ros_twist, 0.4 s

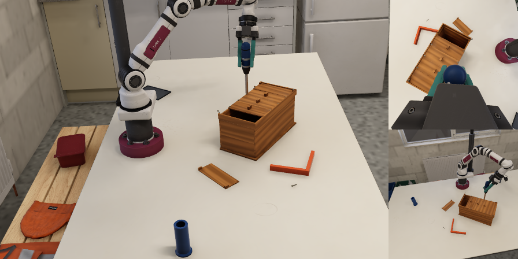R 409 106 277, -9 -49 -87, -98 18 0, 33. Camera 363 -1603 975, -8 87 -49, 100 5 -8

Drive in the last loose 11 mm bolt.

twist: {linear: {x: 0.000, y: 0.000, z: -0.003}, angular: {x: 0.00, y: 0.00, z: 0.00}}
gripper: {position: 0.000}
